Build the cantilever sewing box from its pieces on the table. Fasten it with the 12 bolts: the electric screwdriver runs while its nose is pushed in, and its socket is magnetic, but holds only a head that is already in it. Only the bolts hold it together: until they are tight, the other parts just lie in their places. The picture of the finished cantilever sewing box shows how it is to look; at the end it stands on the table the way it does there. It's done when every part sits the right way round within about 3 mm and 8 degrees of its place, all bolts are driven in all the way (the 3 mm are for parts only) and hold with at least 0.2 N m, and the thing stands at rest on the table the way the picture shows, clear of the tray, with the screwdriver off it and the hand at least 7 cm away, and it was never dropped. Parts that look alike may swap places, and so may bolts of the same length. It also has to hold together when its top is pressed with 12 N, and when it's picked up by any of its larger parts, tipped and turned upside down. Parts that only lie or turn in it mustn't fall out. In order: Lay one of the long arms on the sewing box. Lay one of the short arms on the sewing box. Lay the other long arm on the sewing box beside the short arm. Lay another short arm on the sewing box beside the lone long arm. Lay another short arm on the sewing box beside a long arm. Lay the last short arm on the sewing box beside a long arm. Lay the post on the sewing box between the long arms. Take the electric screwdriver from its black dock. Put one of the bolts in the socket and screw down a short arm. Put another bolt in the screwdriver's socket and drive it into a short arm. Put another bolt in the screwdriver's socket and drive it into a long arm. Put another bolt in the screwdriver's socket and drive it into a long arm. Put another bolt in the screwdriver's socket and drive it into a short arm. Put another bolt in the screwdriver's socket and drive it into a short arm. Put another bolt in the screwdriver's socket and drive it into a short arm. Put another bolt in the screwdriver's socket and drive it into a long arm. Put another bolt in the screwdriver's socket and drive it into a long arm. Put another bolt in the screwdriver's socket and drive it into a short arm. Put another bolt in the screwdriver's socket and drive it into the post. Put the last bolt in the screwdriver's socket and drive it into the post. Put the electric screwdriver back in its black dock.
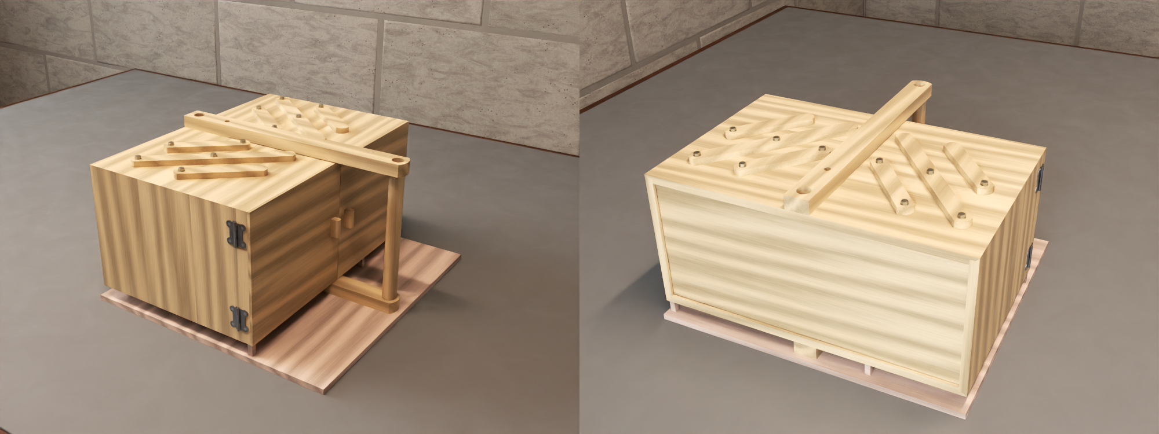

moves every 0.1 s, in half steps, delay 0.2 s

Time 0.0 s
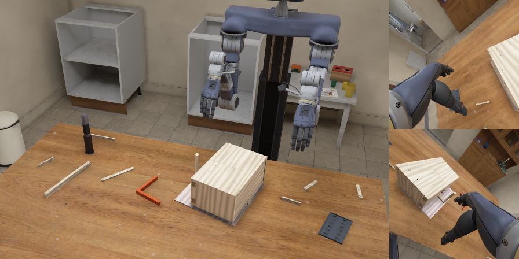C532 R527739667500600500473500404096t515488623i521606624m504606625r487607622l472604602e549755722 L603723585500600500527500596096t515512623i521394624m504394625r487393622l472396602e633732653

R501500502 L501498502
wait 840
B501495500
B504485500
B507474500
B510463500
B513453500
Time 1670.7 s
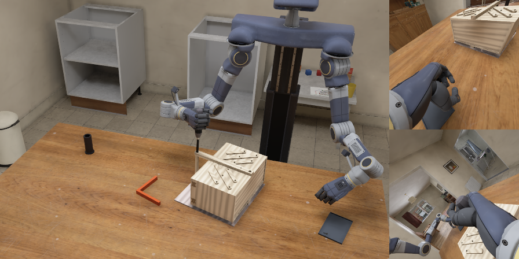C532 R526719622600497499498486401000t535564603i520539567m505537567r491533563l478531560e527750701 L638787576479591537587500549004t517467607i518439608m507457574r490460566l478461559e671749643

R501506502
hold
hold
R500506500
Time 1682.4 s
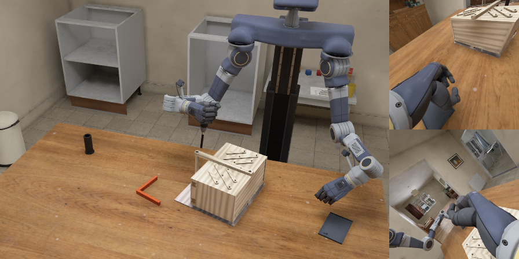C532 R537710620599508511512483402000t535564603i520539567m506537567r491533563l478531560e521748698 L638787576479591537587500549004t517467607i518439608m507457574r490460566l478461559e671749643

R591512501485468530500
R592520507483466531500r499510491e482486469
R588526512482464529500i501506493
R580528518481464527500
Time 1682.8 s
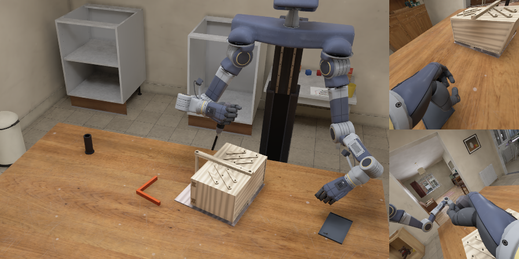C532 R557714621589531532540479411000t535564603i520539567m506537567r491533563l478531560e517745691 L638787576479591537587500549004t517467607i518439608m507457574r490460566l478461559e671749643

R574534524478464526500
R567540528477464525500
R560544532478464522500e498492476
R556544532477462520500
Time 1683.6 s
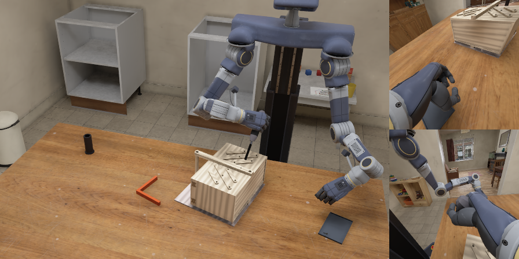C532 R583736634545570555587477457000t535564603i520539567m506537567r491533563l478531560e518743679 L638787576479591537587500549004t517467607i518439608m507457574r490460566l478461559e671749643

R533562536475458512500e505498481
R528566537477458511500i500507493
R524568537476458510500
R520570535476456507500
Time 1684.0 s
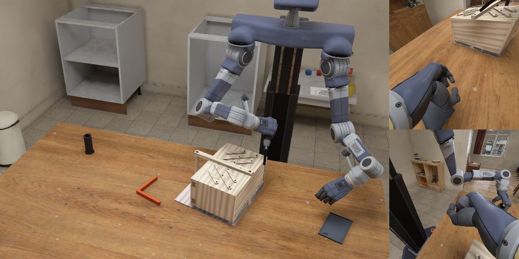C532 R590751642520582553598482492000t535564603i520539567m505537567r491533563l478531560e520743676 L638787576479591537587500549004t517467607i518439608m507457574r490460566l478461559e671749643

R517572534476456507500e508498486
R515572533478458506500
R514570531480458505500
R513568530480460502500m500507493
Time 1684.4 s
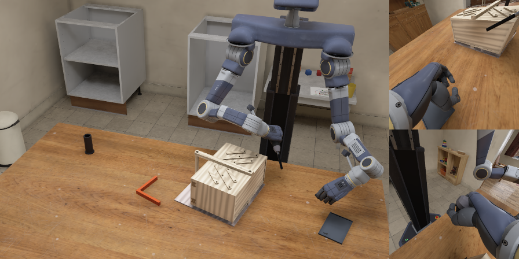C532 R593768648499591542595488527000t535564603i520539567m505537567r491533563l478531560e522743673 L638787576479591537587500549004t517467607i518439608m507457574r490460566l478461559e671749643

R508560525482464501500i501506493l500510487
R505550520487470501500
R504536514491480501500
R502520508493488500500
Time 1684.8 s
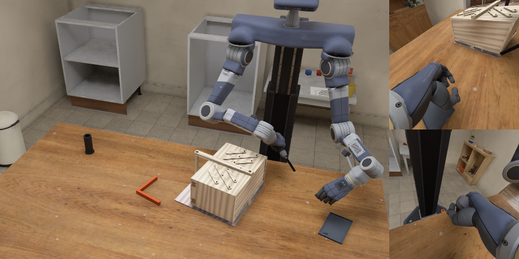C532 R594781653488594531585494552000t535564603i520539567m505537567r491533563l478531560e525744672 L638787576479591537587500549004t517467607i518439608m507457574r490460566l478461559e671749643

R500508504495494499500
hold
hold
Rm500507493
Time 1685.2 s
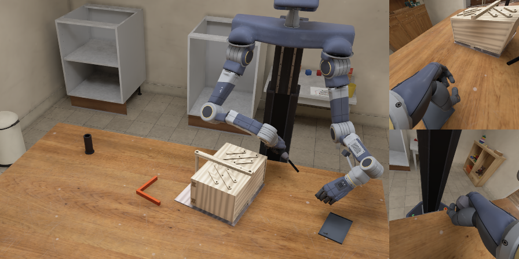C532 R595786654486595526581496559000t535564603i520539567m505537567r491533563l478531560e526744671 L638787576479591537587500549004t517467607i518439608m507457574r490460566l478461559e671749643

hold
hold
hold
R499498503496500498500r499510490l499510487
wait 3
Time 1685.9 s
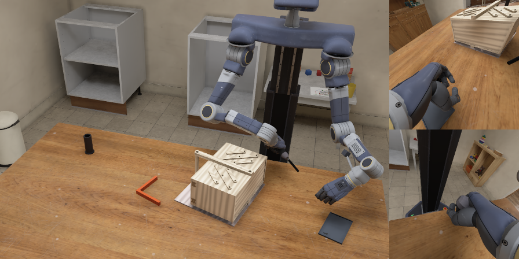C532 R595786654486596525581496559000t535564603i520539567m505537567r491533563l478531560e526744671 L638787576479591537587500549004t517467607i518439608m507457574r490460566l478461559e671749643

hold
hold
hold
hold
hold
hold
hold
hold
hold
hold
hold
Ri501506492m501508493
hold
hold
hold
hold
Rm499507493
hold
hold
Ri500506493r498510491
hold
hold
hold
hold
hold
hold
hold
hold
Rr499510490
hold
hold
Ri501506493
hold
hold
hold
hold
hold
hold
hold
Rl499510486
hold
hold
Rr499510490
hold
hold
hold
hold
hold
hold
Rm500507492l500510486
hold
hold
hold
hold
hold
hold
hold
Rm500507493
hold
hold
Rl499510487
Rr499510491
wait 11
Ri500506493
hold
hold
hold
hold
hold
hold
Rm499508493
hold
Ri501506493
hold
hold
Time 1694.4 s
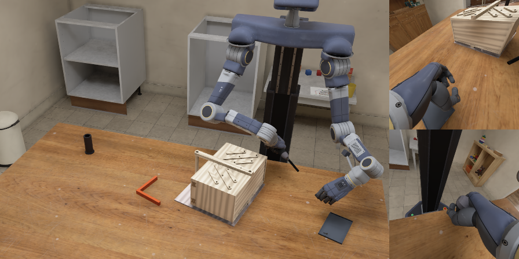C532 R595786654486596525581496559000t535564603i520539567m505537567r490533563l478531560e525744671 L638787576479591537587500549004t517467607i518439608m507457574r490460566l478461559e671749643

Rm500507493
hold
Rr498510490
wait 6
L500498500499498498500
L499500494498496497500t500502500i499499500
Rr499510490 L495504484496492498500
L494508473495486496500i500499500
L494512462495480491500
L495516452494476490500
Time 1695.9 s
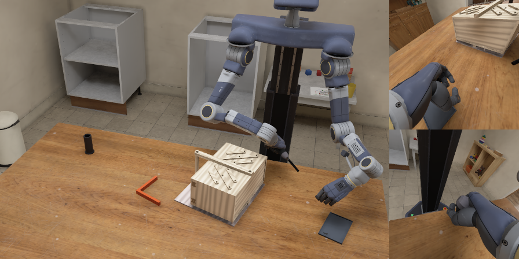C532 R595786654486596525581496559000t535564603i520539567m505537567r490533563l478531560e525744671 L638788573479592534585499553006t517468607i518438608m507457574r490460566l478461559e671749642

L497516444490474490500
Rm500507492 L500516440487472489500
L503516441488470491500
L505514441486470492500
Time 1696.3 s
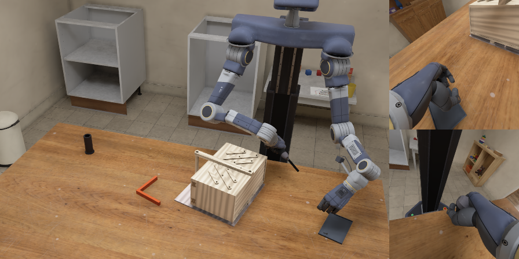C532 R595786654486596525581496559000t535564603i520539567m505537567r491533563l478531560e525744671 L637792561481595526574497568006t517468607i518438608m507457574r490460566l478461559e669748639

L507512448484472493500
L506508459487476494500
L505504472491484496500
L503502482493490500500
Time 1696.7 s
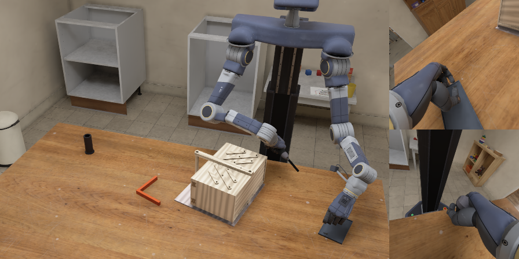C532 R595786654486596525581496559000t535564603i520539567m505537567r491533563l478531560e525744671 L638795549482597514559499581006t517468607i518438608m507457574r490460566l478461559e668748638

L500500493496494500500
L500500500
hold
Rr499510490
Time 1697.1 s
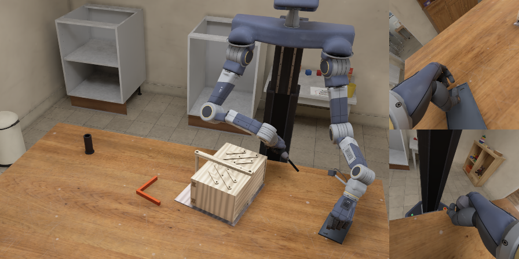C532 R595786654486596525581496559000t535564603i520539567m505537567r491533563l478531560e526744671 L639796544482598508551503586006t517468607i518438608m507457574r490460566l478461559e668748638

hold
hold
hold
hold
Rm501507493
Rl500510486
hold
hold
Rm500507493
hold
Rm499507493r499510491
hold
hold
hold
Rl499510487
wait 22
Rr498510490
L499500503t500499500i500501500
L499510503t500496499i500503499m500500499l501500499
L499524503t501493497i501507497m500500497r500500497l501500497
L498534501500502500500t501490495i501509495
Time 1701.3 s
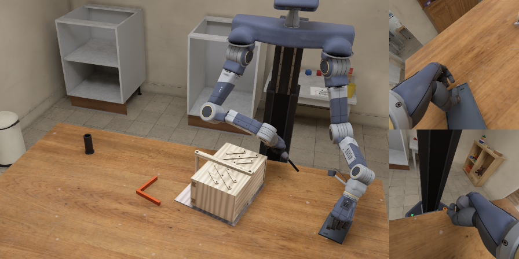C532 R595786654486596525581496559000t535564603i520539567m505537567r490533563l478531560e525744671 L639796544482598507551503586006t517468607i518438608m507457574r490460566l478461559e668748638

L499540503t500502501i500498501m500500501r500500501l500500501
Rm500508493 L499534503i499495503l500500502e504498495
L499524503
Rr499510490 L501514502l500500501
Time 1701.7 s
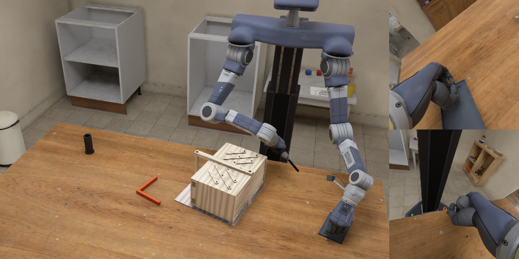C532 R595786654486596525581496559000t535564603i520539567m505537567r490533563l478531560e525744671 L639805544482598508552502585000t518462605i519443606m507457573r490460565l479461558e667748637

L499508503
L500502507
L501500509
L502500511
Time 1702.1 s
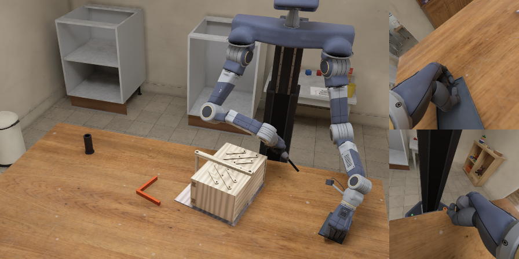C532 R595786654486596525581496559000t535564603i520539567m505538567r491533563l478531560e525744671 L639808544482598508552503585003t518466606i518440608m507457574r490460566l479461559e668748637

L503498512
L503498512
L502498511
Rm500507493 L502492508
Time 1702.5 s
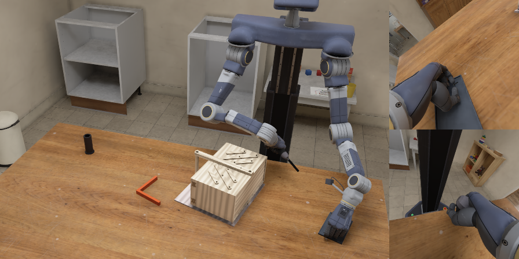C532 R595786654486596525581496559000t535564603i520539567m505538567r491533563l478531560e525744671 L639808546482598508552503585003t517466606i518440608m507457574r490460566l479461560e667748639

L501482506t500502500i500498500
L499476503499492498500
L497474502499482498500
L494474501498468501500
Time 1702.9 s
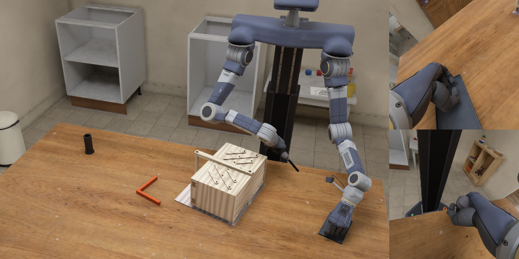C532 R595786654486596525581496559000t535564603i520539567m506537567r491533563l478531560e525744671 L640806547482598508552503585004t517467606i518439608m507457574r490460566l479461560e668749641

Ri500506492 L494476501497456502500
L492478502496450500500
L491476501497450499500
L493480500498458501500
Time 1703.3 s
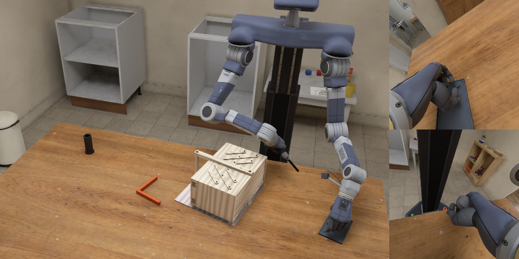C532 R595786654486596525581496559000t535564603i520539567m506537567r491533563l478531560e525744671 L639801547481598501526504596006t517468606i518438608m507457574r490460566l479461560e664753650

L496486500497470502500
L498492501498484501500
hold
hold
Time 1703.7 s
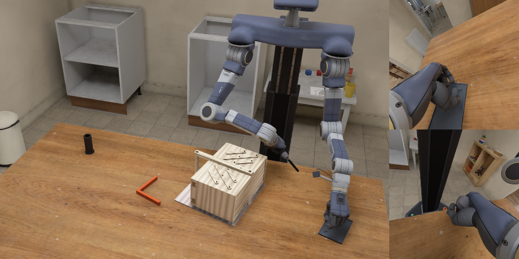C532 R594786654486596525581496559000t535564603i520539566m506537567r491533563l478531560e525744671 L637797546481598494500506600006t517468606i518438608m507457574r490460566l479461560e661754653

Ri501506493
hold
hold
Rr499510491
hold
hold
hold
Rl499510486
hold
Rm499507492
hold
hold
hold
hold
hold
Rm500507493r499510490
hold
hold
hold
hold
hold
Rm500507493
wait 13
Rl500510487
hold
hold
hold
hold
hold
hold
hold
hold
hold
hold
hold
Rr498510491
hold
hold
Lt500498500i500502500
L499504503500506500500t500497499i500503499
Rl499510487 L499514503500512500500t501493497i501506497m500500498r500500497l500500498
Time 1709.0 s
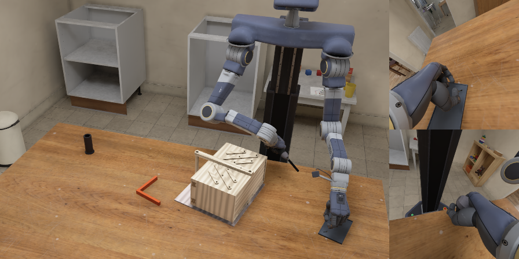C532 R595786654486596525581496559000t535564603i520539567m505537567r490533563l478531560e525744671 L637797546481598493498506600006t517468606i518438608m507457574r490460566l479461560e661754653

L499526503500522500500t500500501i500501500m499500501r501500500l501500500
L498536504500530500500t500502501i500498501r500500501l500500501
Rr499510491 L499534503500526500500l500500501
L499528503500516500500
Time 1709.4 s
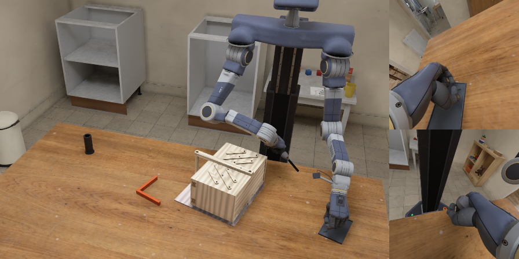C532 R595786654486596525581496559000t535564603i520539567m505537567r490533563l478531560e525744671 L637802547480598496511506599000t518464606i519441607m506457574r490460565l479461559e662753651

L501518502
L501514502498502501500
Rr499510490 L499510503
L499508503
